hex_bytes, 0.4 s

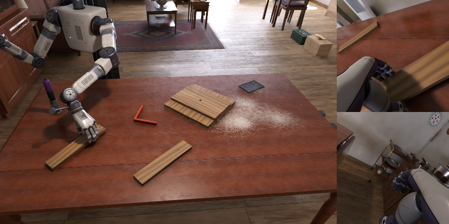R -1056 683 1219, -3 93 -37, -18 -37 -91, 66, tips 15 6 124, 21 87 125, 4 87 125, -12 88 121, -27 88 109. L -411 830 843, -4 100 -6, -79 0 61, 56, tips 15 -13 124, 21 -83 125, 4 -83 125, -12 -84 122, -28 -79 109. Base. Camera 856, 0 62 78, 100 0 0

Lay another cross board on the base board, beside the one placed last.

A708BD70D8CDAF08331C580178A8017F788280280087E80080087E7FA8018647DC7D47E454485582391F935800800800800800800800800800800800800800800800800800800
